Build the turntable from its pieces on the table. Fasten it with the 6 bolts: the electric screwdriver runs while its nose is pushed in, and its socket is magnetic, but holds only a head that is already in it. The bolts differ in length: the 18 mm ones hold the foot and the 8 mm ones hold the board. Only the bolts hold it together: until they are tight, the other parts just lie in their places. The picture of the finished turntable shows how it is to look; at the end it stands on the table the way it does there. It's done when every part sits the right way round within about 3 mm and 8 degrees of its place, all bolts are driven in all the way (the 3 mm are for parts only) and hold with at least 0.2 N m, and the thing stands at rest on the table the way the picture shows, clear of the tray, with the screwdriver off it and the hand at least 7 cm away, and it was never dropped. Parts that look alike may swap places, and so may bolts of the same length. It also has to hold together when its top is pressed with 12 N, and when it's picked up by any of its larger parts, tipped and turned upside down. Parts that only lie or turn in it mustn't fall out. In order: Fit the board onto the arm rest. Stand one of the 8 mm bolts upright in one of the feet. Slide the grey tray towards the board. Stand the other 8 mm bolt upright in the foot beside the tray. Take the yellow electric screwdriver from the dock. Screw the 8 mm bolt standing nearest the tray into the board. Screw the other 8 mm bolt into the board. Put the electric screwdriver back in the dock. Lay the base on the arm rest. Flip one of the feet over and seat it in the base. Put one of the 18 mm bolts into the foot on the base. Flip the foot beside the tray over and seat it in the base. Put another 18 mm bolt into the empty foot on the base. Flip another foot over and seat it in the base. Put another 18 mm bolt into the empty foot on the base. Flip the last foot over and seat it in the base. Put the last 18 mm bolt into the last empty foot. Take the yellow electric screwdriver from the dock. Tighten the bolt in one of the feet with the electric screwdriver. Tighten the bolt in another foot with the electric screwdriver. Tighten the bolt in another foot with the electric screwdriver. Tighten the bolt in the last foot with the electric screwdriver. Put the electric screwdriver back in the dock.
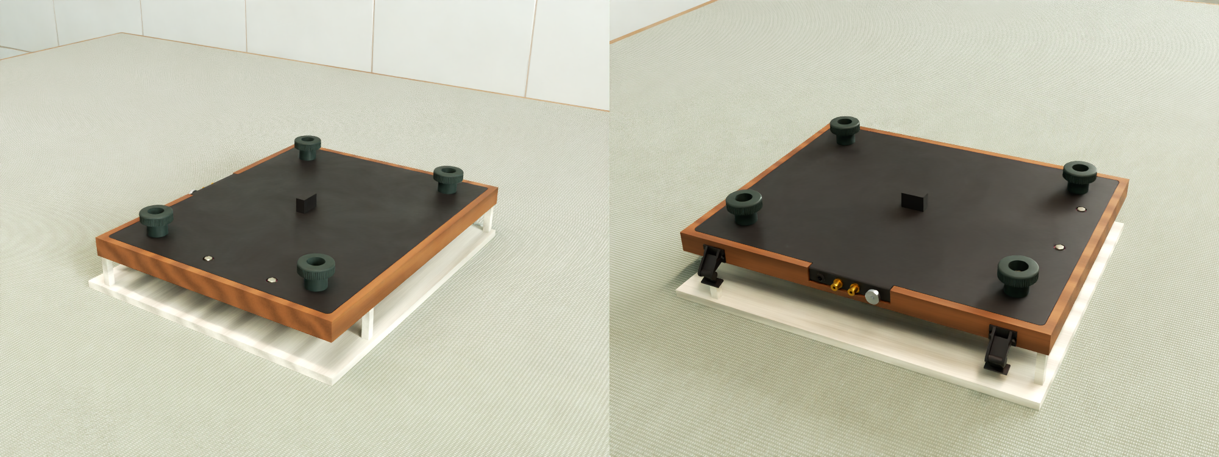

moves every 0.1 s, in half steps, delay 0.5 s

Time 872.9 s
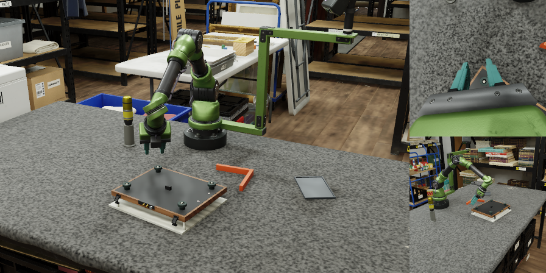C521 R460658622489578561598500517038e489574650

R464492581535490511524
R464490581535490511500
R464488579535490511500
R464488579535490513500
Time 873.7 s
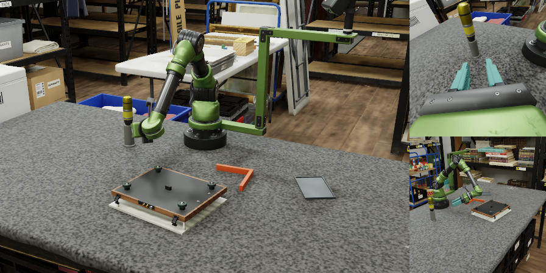C521 R445654658470534589595500532038e489575649

R478504550510496505500
R483506535
R488504521
R493504512
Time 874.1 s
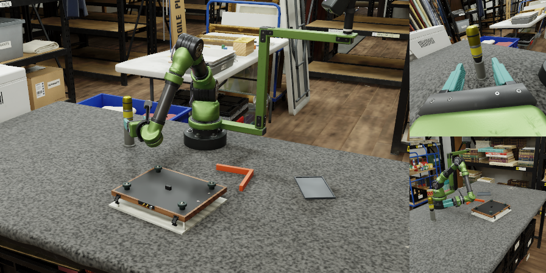C521 R436651677461505592592500539062e488579645

R495504508
R498502506
R498500504
hold
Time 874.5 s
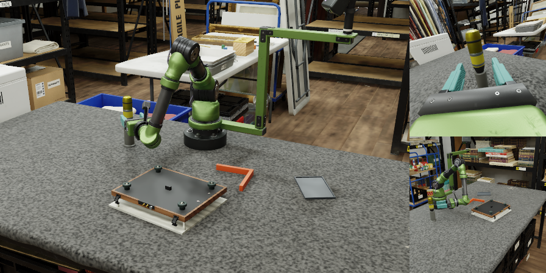C521 R433652685459500591591500541062e485581645

hold
hold
hold
hold
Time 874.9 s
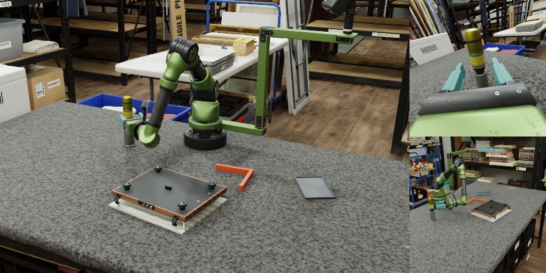C521 R432653686459500591591500541062e484581645

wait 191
R500500500500500500496
R495500508
R490500523
R483498539500502500506
R476498552
R476498552498500500500
R481500543
R486500529
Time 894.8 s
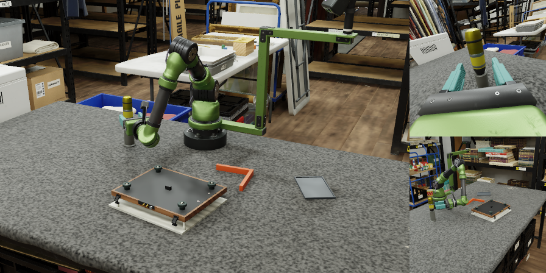C521 R431653688459500591591500541058e484581645

R490500521
R495500514
R495500510
R498500506
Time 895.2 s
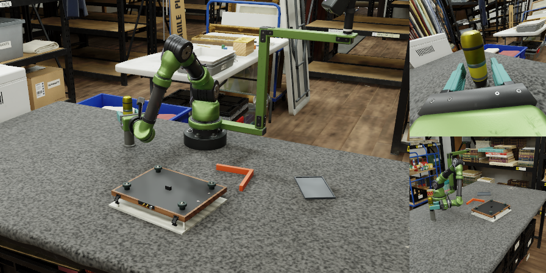C521 R427652698460501592592500540058e479580648

R498502504
hold
hold
R500500500500500500460
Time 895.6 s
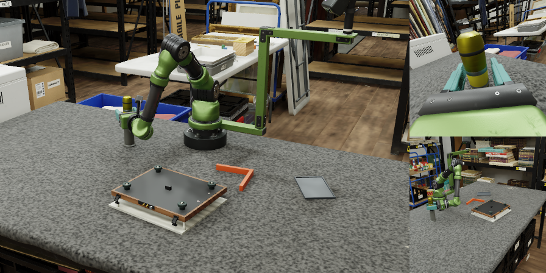C521 R425652702460501591591500540058e477580649

R500500500500500500460
R500500500500500500460
hold
R500500500500500498460
R500500500500500500490
R500500500500500500490
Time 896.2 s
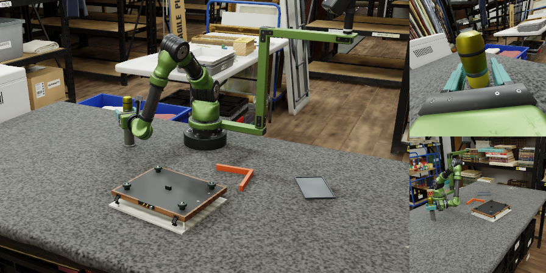C521 R424653703460501591591501540058e477580649

R500500500500500500490
hold
hold
hold
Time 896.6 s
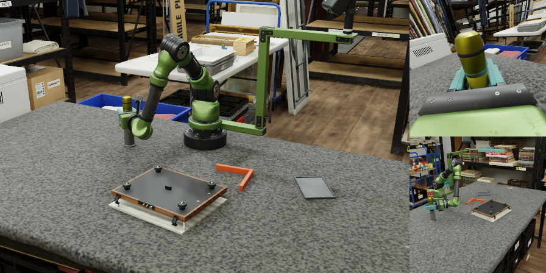C521 R424653703460501591592500540041e477580649

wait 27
R500498500
R500484500
R500466500
R502446500
R502432500
R502424500e534446555
R502426498500498500500
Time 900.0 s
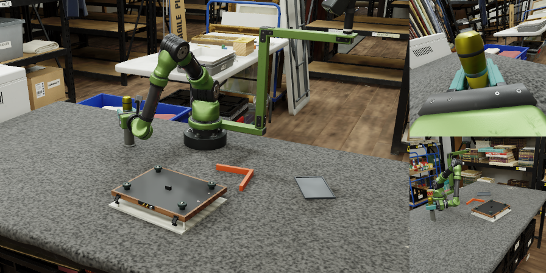C521 R424652703460501591591500540041e477579650

R508436479500492500500
R516450453502486502500
R522470427502480502500
R525488410502476500500
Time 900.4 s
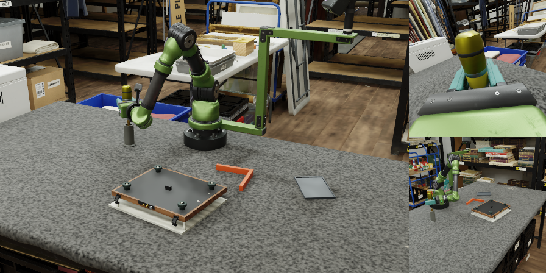C521 R425638703460502591591500540041e484569659

R530496402500472500500
R532500400500472500500
R529498404500472500500
R527496410500474500500
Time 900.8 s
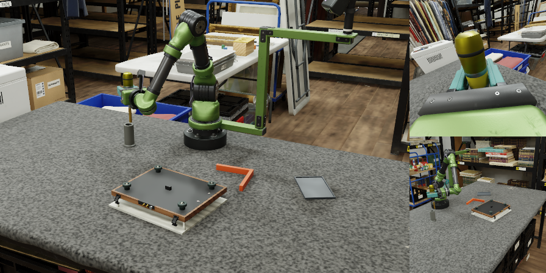C521 R428628694451501587587500549041e493562666

R524498424500480500500
R521500439500484500500
R516502453500486500500
R511502461500488500500
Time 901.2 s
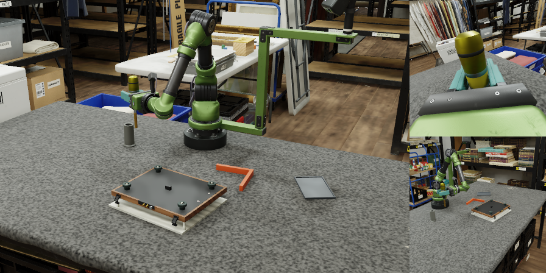C521 R434627673434501575575500566041e500563664

R515502455500488500500
R521500441500484500500
R526502422500478502500
R531504406500474502500
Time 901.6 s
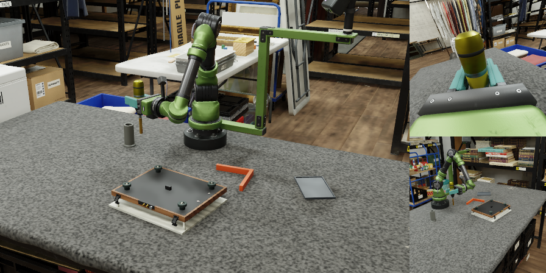C521 R438627660425501567567500575041e504564662

R536508398500474500500
R536510396500472500500
R535512404500474500500
R533516414500476500500
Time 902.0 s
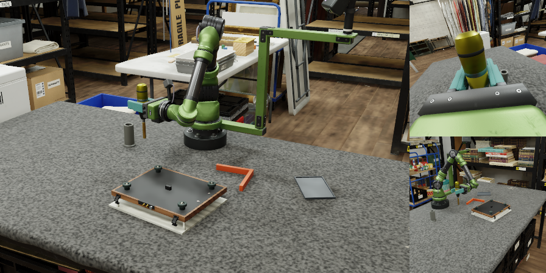C521 R443627646417501556556500583041e508566659

R525516432500480500500
R518514449500484500500
R508514469500490500500
R503516484
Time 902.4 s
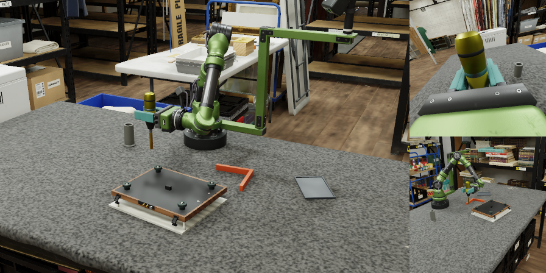C521 R451630625408500539539500592041e515572653

R500514496
R500508500
R500506500
hold
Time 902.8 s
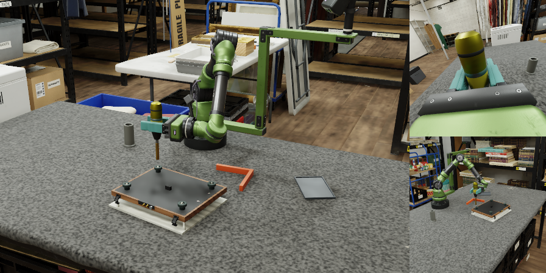C521 R455633613404500528528500596041e518576649

hold
hold
hold
hold
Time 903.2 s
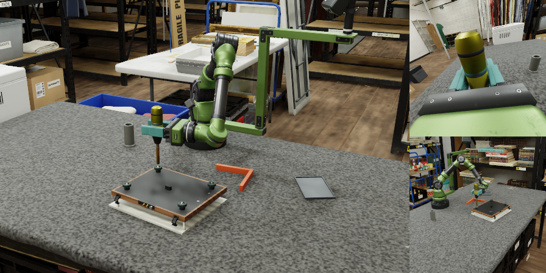C521 R455635612404500528528500596041e518578648

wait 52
R498500500
R498502502
R498506502498500498500
R500506500
R500506500e492500497
R500506500
R500504500
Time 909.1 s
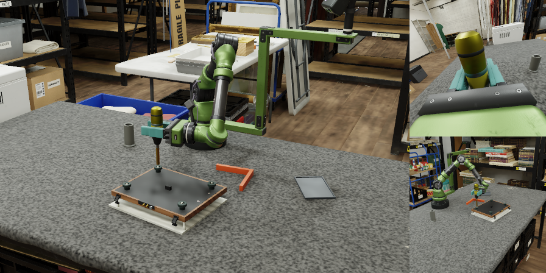C521 R455636613404500528528500596041e518578647

R500502500
R502502502
R502502502
R504502502
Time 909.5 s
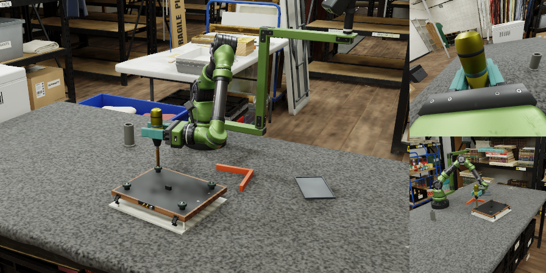C521 R455637613404501528528501596041e516578647

R502502502
R502506502
R500508500
hold
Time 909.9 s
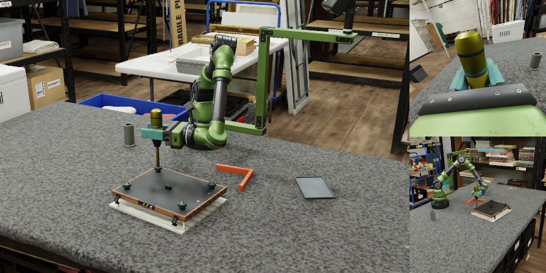C521 R455638613404501528528501596041e517578647

R500506500
hold
R502506500
hold
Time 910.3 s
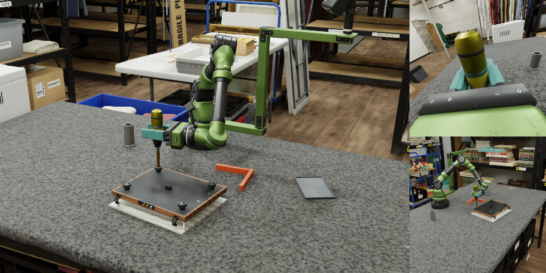C521 R455638613404500528528502596041e517579646

hold
R500506500
hold
hold
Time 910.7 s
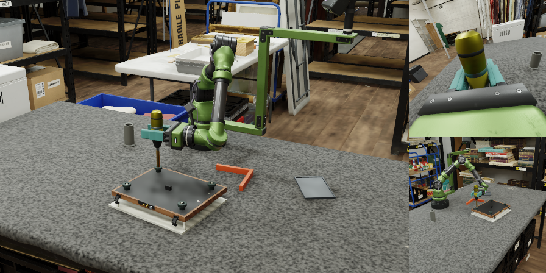C521 R455639613404501528528501596041e517579646

hold
hold
hold
hold
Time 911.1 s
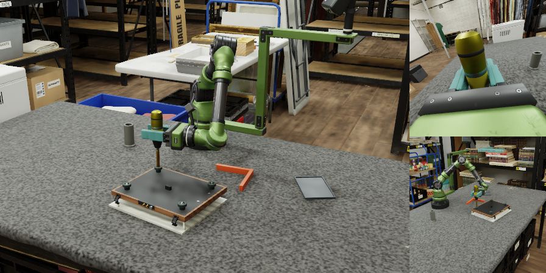C521 R455639613404501528528501596041e517579646

hold
hold
hold
hold
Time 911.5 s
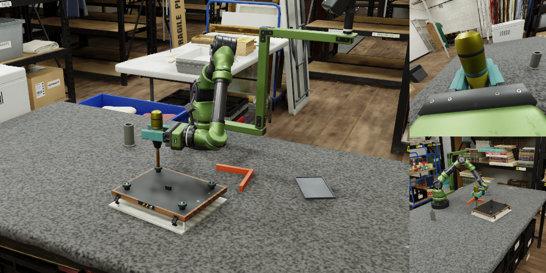C521 R455639613404501528528501596041e517579646

hold
hold
hold
hold
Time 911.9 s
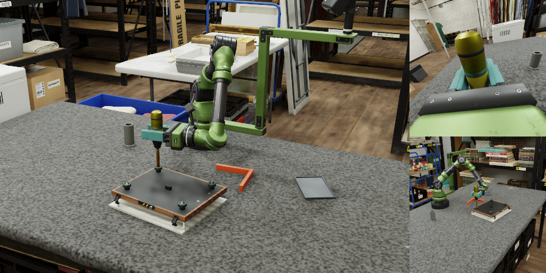C521 R455639613404501528528501596041e517579646

hold
R500506500
hold
hold
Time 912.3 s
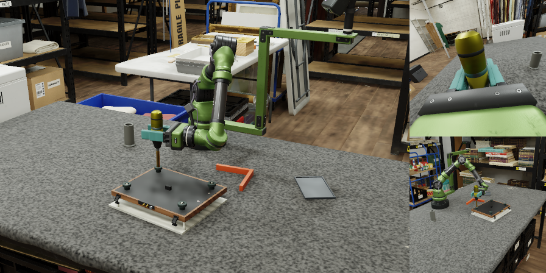C521 R455639613404501528528501596041e517579646

hold
R502506502
hold
hold
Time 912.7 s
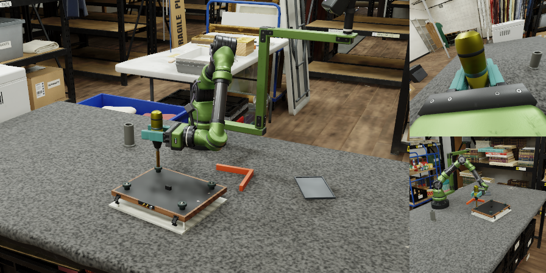C521 R455639613404501528528501596041e517579646

R500504500
hold
hold
R502506500
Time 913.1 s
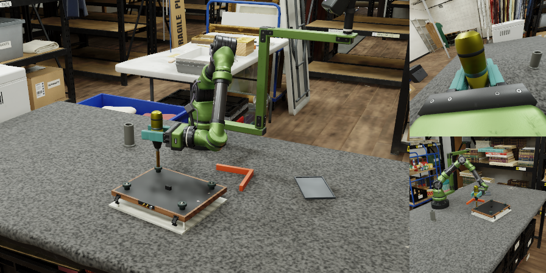C521 R455639613404501528528502596041e517579646

hold
R500506500
hold
hold
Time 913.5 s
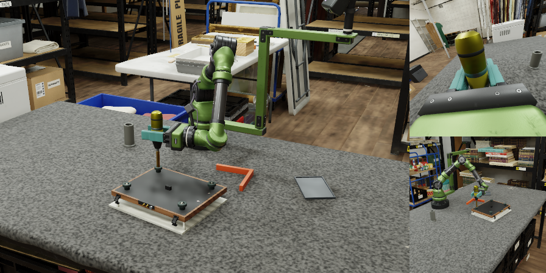C521 R455639613404501528528502596041e517579646

hold
R500504500
hold
hold
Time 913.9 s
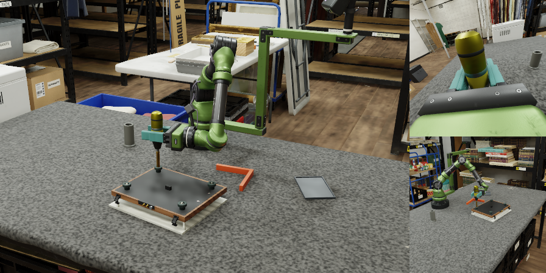C521 R455640613404501528528501596041e517579646

hold
hold
hold
R502504502
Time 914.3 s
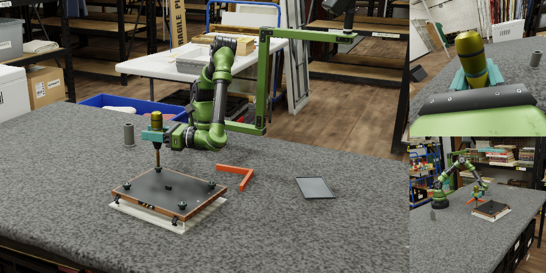C521 R455640613404501528528501596041e517579646

hold
hold
R500506500
hold
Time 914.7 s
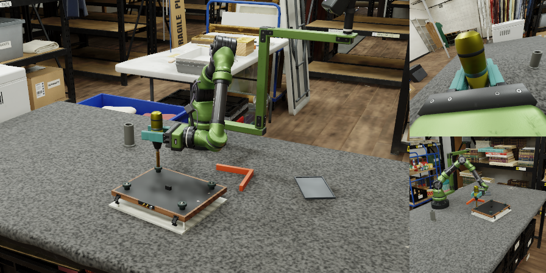C521 R455640613404501528528501596041e517579646

R500506500
hold
hold
hold
